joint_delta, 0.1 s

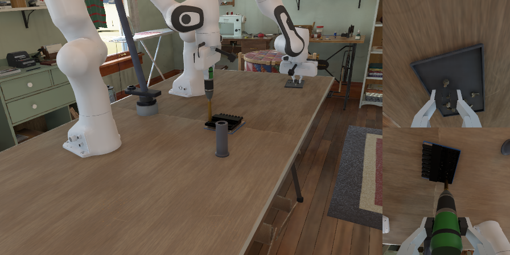R joints 28 -10 20 148 5 41 35, 352 -42 977, 0 0 -100, 14 -99 0, 35. L joints -20 35 -12 121 16 26 -143, 540 666 788, 0 0 -100, -99 17 0, 11. Camera 875 -1063 1251, -47 79 -39, 87 49 -6

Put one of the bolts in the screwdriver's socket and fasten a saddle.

R499506501503499489501490
